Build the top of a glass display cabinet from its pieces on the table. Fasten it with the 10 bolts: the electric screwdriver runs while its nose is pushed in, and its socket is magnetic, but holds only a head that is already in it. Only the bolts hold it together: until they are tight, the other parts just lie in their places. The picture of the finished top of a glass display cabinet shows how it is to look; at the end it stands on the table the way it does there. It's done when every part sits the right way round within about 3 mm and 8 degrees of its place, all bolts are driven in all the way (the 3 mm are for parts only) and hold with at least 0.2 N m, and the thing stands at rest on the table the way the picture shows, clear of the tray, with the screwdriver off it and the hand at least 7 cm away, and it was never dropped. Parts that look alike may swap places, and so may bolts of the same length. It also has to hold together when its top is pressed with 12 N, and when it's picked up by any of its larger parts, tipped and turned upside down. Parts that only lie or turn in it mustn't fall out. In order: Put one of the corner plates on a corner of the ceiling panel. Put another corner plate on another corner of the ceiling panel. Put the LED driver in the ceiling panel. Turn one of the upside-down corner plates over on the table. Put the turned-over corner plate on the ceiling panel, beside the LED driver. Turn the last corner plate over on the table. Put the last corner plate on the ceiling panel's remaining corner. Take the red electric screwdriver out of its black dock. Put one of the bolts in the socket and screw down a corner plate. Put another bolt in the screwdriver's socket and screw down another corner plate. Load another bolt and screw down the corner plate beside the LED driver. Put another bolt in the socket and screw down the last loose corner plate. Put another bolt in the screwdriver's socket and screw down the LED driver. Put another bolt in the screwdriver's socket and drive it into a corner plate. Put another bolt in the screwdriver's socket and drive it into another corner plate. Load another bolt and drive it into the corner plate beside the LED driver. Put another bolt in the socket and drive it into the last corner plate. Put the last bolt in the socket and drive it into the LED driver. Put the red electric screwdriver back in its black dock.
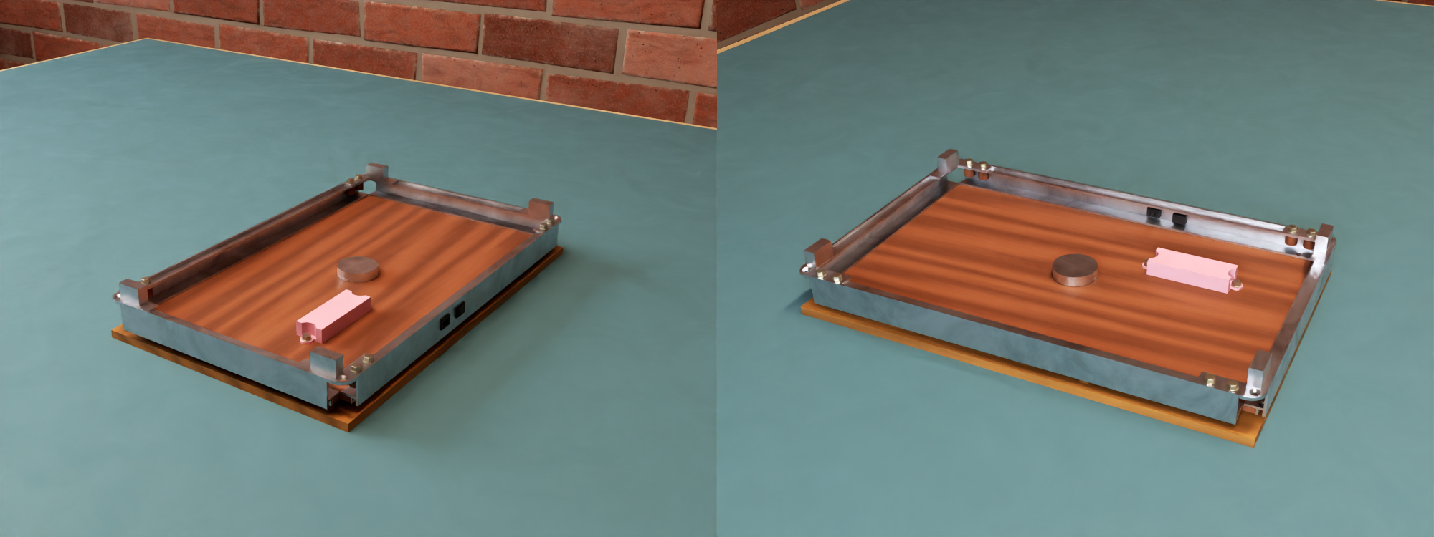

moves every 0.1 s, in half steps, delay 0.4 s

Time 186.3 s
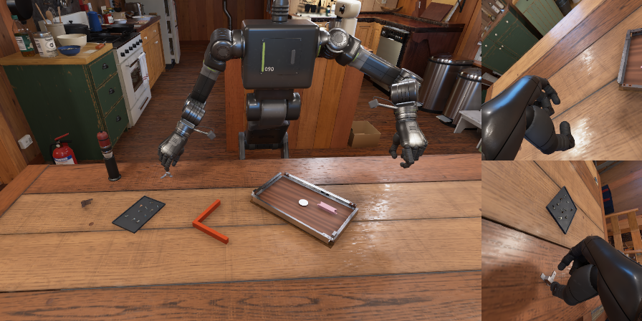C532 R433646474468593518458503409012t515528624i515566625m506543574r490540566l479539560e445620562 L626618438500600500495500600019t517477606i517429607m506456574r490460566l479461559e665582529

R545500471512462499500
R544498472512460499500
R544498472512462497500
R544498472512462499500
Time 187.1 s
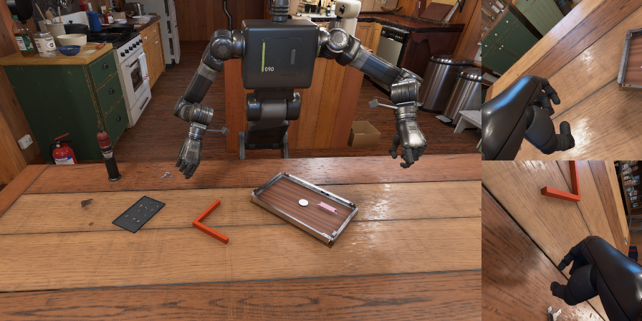C532 R451645463460590516509521403012t515528624i515566625m506543574r490540566l479539560e438618548 L626618438500600500495500600019t517477606i517429607m506456574r490460566l479461559e665582529

R531502486513462502500
R524502492512462503500
R520500496512462503500
R517498497512462503500
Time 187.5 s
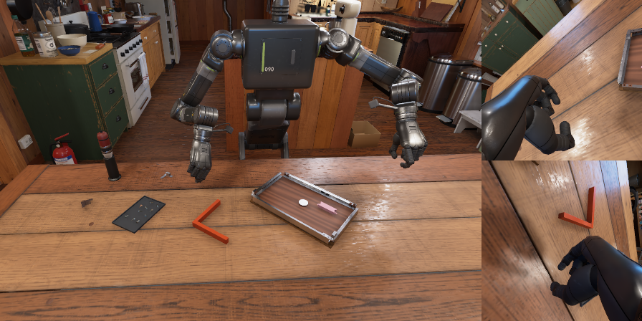C532 R460645458456589512534529410012t515528624i515566625m506543574r490540566l479539560e437617539 L626618438500600500495500600019t517477606i517429607m506456574r490460566l479461559e665582529

R517498497512462503500
R517502497511462505500
R517500497511464505500
R517500497512464503500
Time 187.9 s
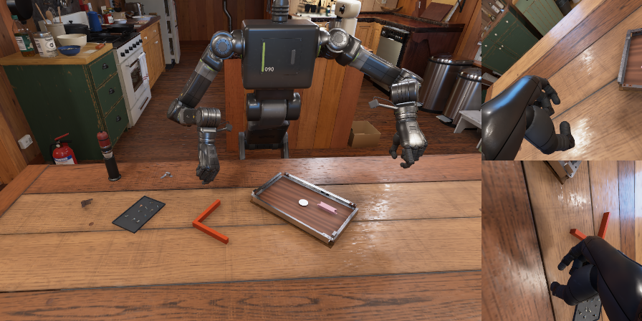C532 R465646456450587507557538427012t515528624i515566625m506543574r490540566l479539560e434614531 L626618438500600500495500600019t517477606i517429607m506456574r490460566l479461559e665582529

R516500499512462503500
R514500498513462506500
R514498498513462506500
R513498500513462504500
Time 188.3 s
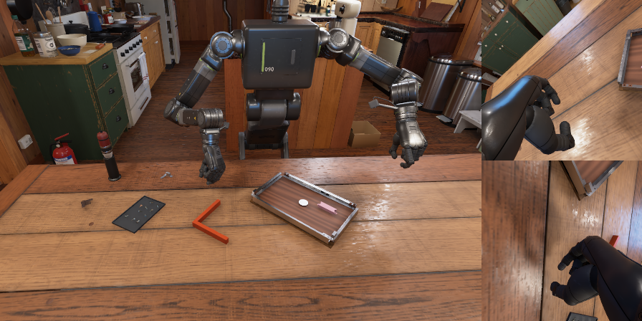C532 R468646455447585501570545445012t515528624i515566625m506543574r490540566l479539560e433613527 L626618438500600500495500600019t517477606i517429607m506456574r490460566l479461559e665582529

R505500503514462502500
R497498505514464502500
R490498506514464502500
R485498508516464503500
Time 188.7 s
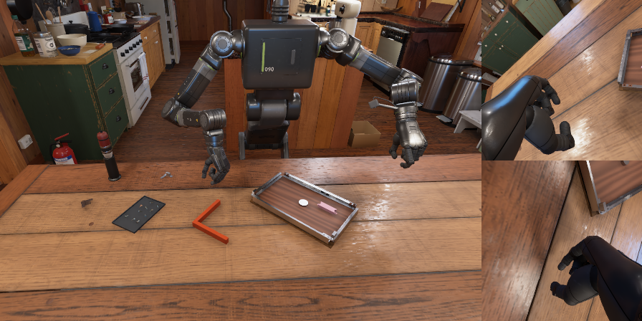C532 R471646454444583494580552469012t515528624i515566625m506543574r490540566l479539560e433610522 L626618438500600500495500600019t517477606i517429607m506456574r490460566l479461559e665582529

R480498508516464503500
R480498508517464502500
R480498510517464502500
R478498509519464502500
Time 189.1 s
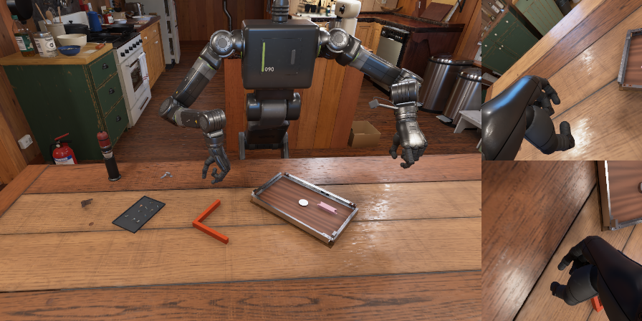C532 R471646455445582487583555495012t515528624i515566625m506543574r490540566l479539560e431608518 L626618438500600500495500600019t517477606i517429607m506456574r490460566l479461559e665582529

R477498511518466504500
R474498512517466502500
R468498516519466498500e475468492
R461498517520466494500
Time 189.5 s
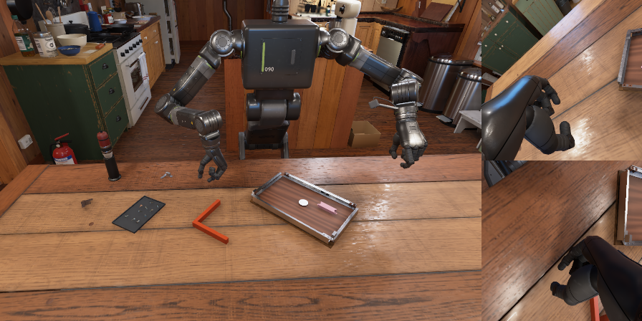C532 R467646456447583483580556522012t515528624i515566625m506543574r490540566l479539560e428604515 L626618438500600500495500600019t517477606i517429607m506456574r490460566l479461559e665582529

R451496519521468492500e465456499
R445498522524470492500e463454502
R437496521525472490500
R438498523524472487500e470460508
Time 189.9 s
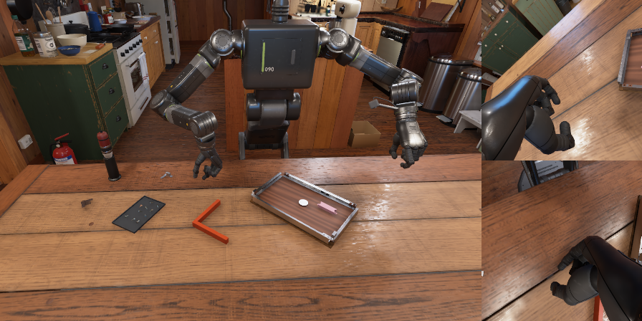C532 R462646459451585482571552547012t515528624i515566625m506543574r490540566l479539560e425600514 L626618438500600500495500600019t517477606i517429607m506456574r490460566l479461559e665582529

R439496526522474482500e465452512
R437496530519478478500
R437498530516484472500
R439500531513488468500
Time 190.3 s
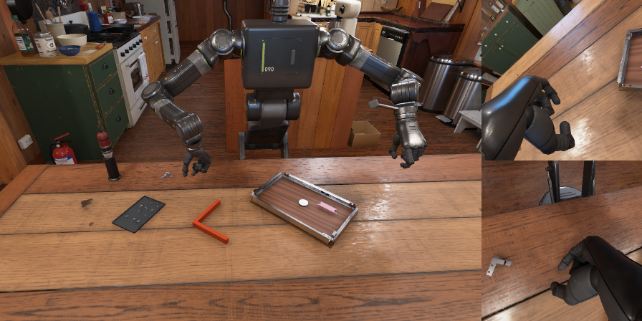C532 R451646463460590486562538569012t515527624i515566625m506543574r490540566l479539560e418591514 L626618438500600500495500600019t517477606i517429607m506456574r490460566l479461559e665582529

R444498529510492469500
R451496528509494471500
R460498523508496475500
R466500519505496480500
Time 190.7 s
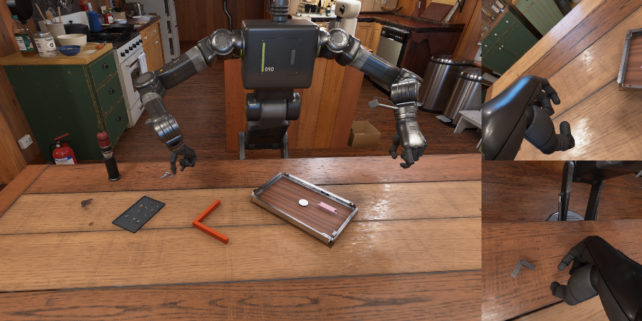C532 R438646470479598494556517581012t515527624i515566625m506543574r490540566l479539560e410581520 L626618438500600500495500600019t517477606i517429607m506456574r490460566l479461559e665582529

R479500512503498488500
hold
hold
hold
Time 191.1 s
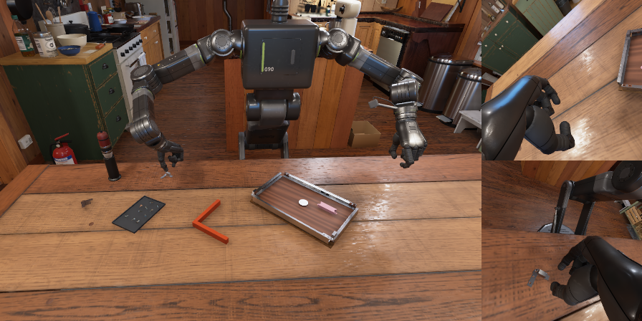C532 R431646474496600498555504584012t515527624i515566625m506543574r490540566l479539560e408578523 L626618438500600500495500600019t517477606i517429607m506456574r490460566l479461559e665582529

hold
hold
hold
hold
hold
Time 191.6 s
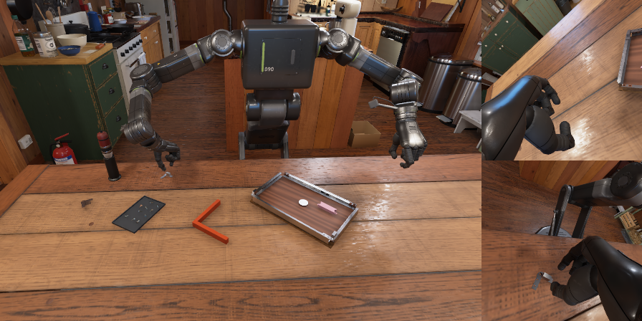C532 R429646475499600499554501584012t515527624i515566625m506543574r490540566l479539560e407577524 L626618438500600500495500600019t517477606i517429607m506456574r490460566l479461559e665582529

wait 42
R499510502500498500500
R496526505
R495536506
R498536504
R499524502500498500500
hold
R500500500
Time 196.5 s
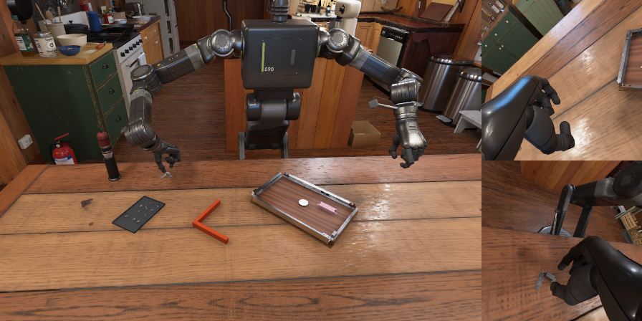C532 R429649476499600499554501584012t515527624i515566625m506543574r490540566l479539560e408578524 L626618438500600500495500600019t517477606i517429607m506456574r490460566l479461559e665582529

hold
hold
hold
R502502501
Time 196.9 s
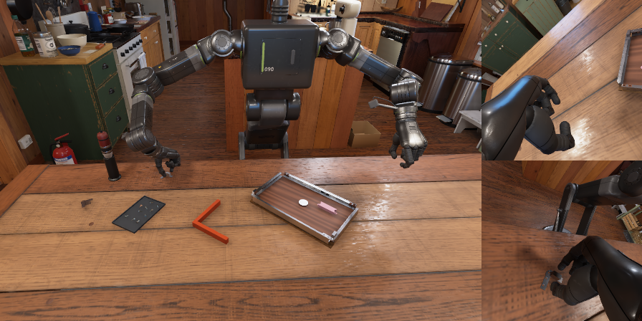C532 R428653476499600500553501585012t515527624i515566625m506543574r490540566l479539560e409580524 L626618438500600500495500600019t517477606i517429607m506456574r490460566l479461559e665582529

R502504501
R504506502
R502506501
R502508501
R500506500
R500498500
hold
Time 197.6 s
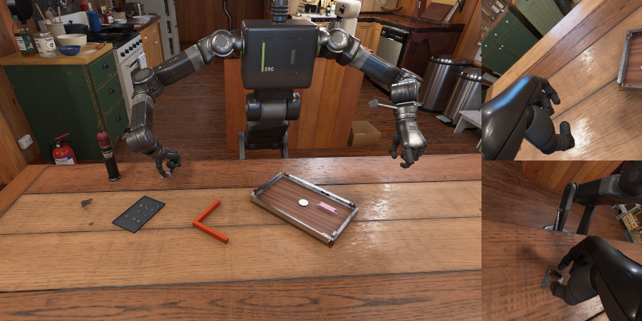C532 R429654476499600499553501585012t515527624i515566625m506543574r490540566l479539560e409581524 L626618438500600500495500600019t517477606i517429607m506456574r490460566l479461559e665582529

Ri499501500
hold
hold
hold
hold
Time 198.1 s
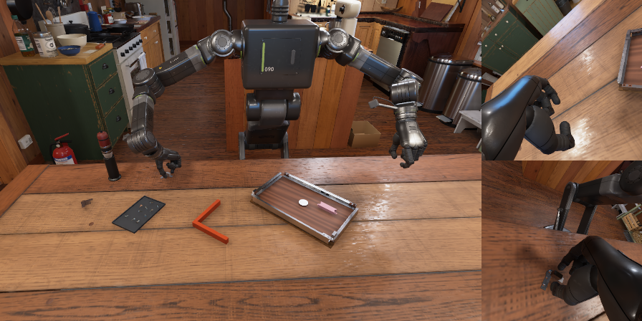C532 R429655476499600500553501585012t515527624i515565625m506543574r490540566l479539560e409581523 L626618438500600500495500600019t517477606i517429607m506456574r490460566l479461559e665582529

Rt500504500i500496500
hold
R500496500
Rt500503500i500495500
Rt500503500i500496500
Ri501496500
Rt500503500i501495500
Rt500503500
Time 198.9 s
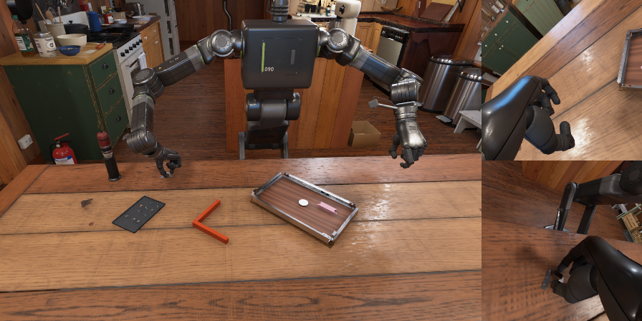C532 R429655476499600500553501585007t515531624i515562625m506543574r490540566l479539560e409581523 L626618438500600500495500600019t517477606i517429607m506456574r490460566l479461559e665582529

Rt500503500i500495500
Rt500504500
Rt500502500i500497499
Rt500506498i501493497m500500497r500500497l500500498
